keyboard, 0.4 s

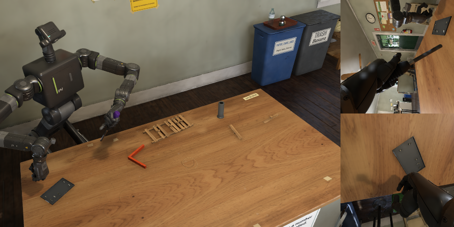R -763 1151 1068, -81 57 10, 52 80 -31, 4, tips 18 33 106, 18 61 108, 6 44 74, -10 40 66, -21 39 60. L -326 978 1194, 33 55 -76, 73 36 58, 0, tips 64 -96 79, 21 -30 75, 5 -27 64, -11 -25 60, -29 -45 74. Base. Camera 2001, -3 59 80, 100 5 0

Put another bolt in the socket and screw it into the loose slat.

R> d16 f6 s11 k9 e12 l3 x1
